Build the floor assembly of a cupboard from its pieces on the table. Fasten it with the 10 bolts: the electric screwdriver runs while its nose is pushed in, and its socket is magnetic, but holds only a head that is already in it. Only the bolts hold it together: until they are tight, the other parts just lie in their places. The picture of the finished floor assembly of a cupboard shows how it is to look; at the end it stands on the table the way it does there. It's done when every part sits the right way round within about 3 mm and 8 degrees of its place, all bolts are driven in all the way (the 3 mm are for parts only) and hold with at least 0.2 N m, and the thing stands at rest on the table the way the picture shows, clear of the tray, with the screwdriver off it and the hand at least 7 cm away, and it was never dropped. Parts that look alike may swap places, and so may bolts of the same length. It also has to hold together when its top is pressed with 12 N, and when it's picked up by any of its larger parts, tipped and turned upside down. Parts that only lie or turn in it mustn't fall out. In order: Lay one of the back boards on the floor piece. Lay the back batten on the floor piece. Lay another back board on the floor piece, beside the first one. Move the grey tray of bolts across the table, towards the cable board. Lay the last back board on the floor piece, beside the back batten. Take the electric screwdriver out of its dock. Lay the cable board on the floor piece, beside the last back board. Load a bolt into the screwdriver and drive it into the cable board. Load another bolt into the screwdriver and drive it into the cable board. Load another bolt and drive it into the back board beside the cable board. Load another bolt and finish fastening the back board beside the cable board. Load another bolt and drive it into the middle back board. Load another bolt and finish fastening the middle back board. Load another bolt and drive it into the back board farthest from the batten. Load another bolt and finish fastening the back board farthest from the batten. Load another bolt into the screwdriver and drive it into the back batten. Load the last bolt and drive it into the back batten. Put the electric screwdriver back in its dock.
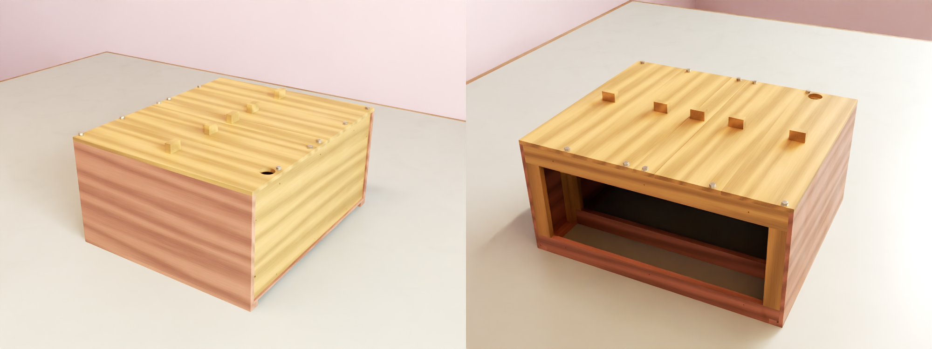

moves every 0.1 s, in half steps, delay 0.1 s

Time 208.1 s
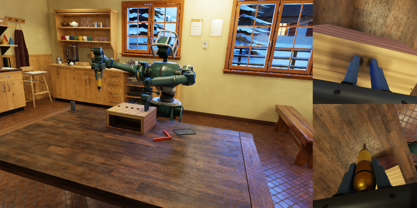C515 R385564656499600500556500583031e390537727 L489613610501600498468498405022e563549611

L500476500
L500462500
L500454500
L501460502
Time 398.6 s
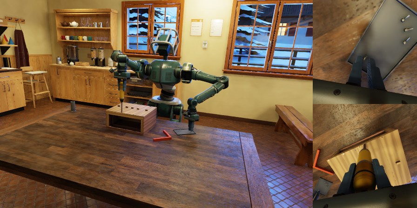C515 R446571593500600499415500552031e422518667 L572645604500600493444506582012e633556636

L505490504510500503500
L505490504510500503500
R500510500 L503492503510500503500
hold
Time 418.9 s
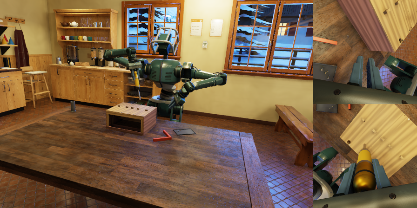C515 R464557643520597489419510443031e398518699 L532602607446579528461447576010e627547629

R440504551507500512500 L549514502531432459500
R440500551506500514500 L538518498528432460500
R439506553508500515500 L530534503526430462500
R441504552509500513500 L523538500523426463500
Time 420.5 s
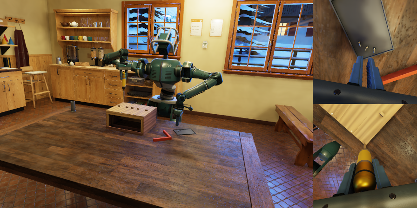C515 R439563665501600499418500443031e390527721 L549640606500600500477499403010e612549619

R500500500 L500528500499486498500
hold
hold
hold
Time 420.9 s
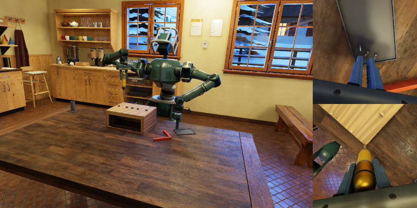C515 R439563664501600499418500443031e390528721 L549643606501600499483499401010e611551619

L500500500
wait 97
L500500500500500500508
L490494499
L478486498500500500519
L468480497
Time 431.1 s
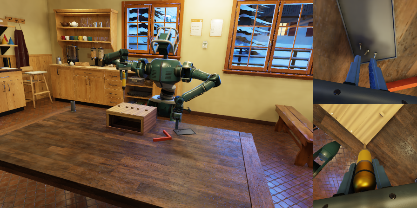C515 R439563664501600499418500443031e390528721 L546642605501600499483499402026e610550618

L466476496500500500516
L461476497
L459474497500500500516
L459474497
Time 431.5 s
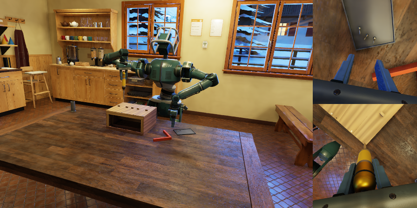C515 R439563665501600499418500443031e390528721 L538637605501600499483499402051e604549615

L461474497500500500516
L461476497
L459476497500500500517
L459474497
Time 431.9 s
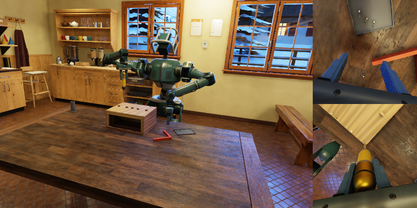C515 R439563664501600499418500443031e390528721 L530632604501600499483499402076e597547613

L461474497500500500517e467484491
L461474497
L461476497500500500511
L466480496
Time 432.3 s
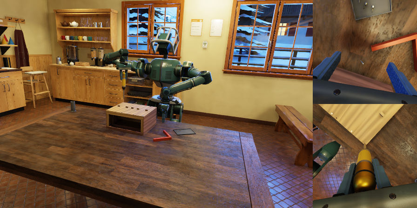C515 R439563665501600499418500443031e390527721 L521626603501600499483499402100e590545611

L473484499
L484490499
hold
hold
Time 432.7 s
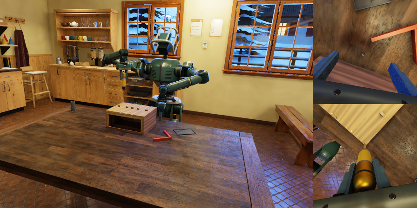C515 R439563664501600499418500443031e390527721 L518624603501600499483499402100e587544611

hold
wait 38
L500500500499506502496
L499504502497518503500
L499506504496534505488
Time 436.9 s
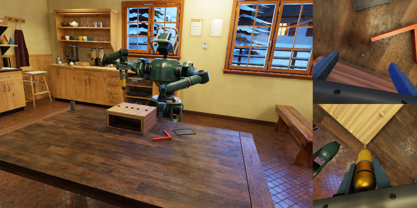C515 R439563664501600499418500443031e390527721 L518624603500600499479499402096e587544611

L499510504495556509500
L499512504492572512489
L500514506488580511500e522502504
L500514508485584510489
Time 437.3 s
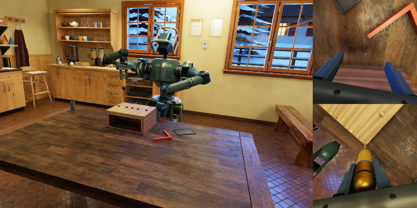C515 R439563664501600499418500443031e390527721 L517626604492600495440491420077e591545611

L498514508482586512500
L500514508480584511489
L500514506479584508500e519498506
Re501500498 L500514506477584508488
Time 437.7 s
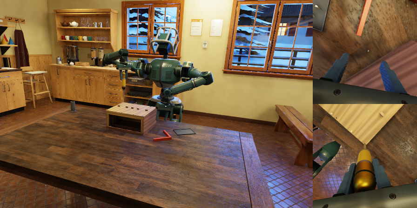C515 R439563664501600499418500443031e390527721 L516629605480597491407478472057e596546613

L498514506473584507500e515498504
L498518506471582506488
L495514505469582506500e508496502
L496520505468580503488
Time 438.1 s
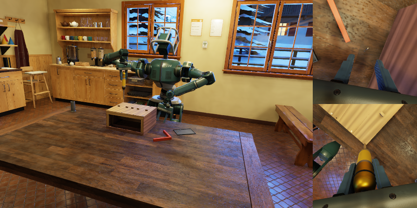C515 R438563664501600499418500443031e390528721 L514632607468594488410474536036e599546613

L493520504464580502500e498498499
L489526501464576502491
L484532498466568503500e496528501
L481534493472552502500
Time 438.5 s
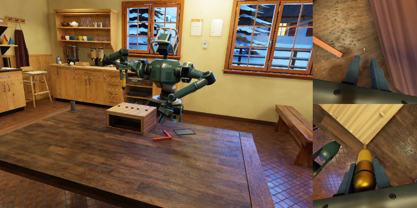C515 R439563665501600499418500443031e390528721 L512637608459590485446489584018e598548613

L480530490483528501500
L482522491494510500500
hold
hold
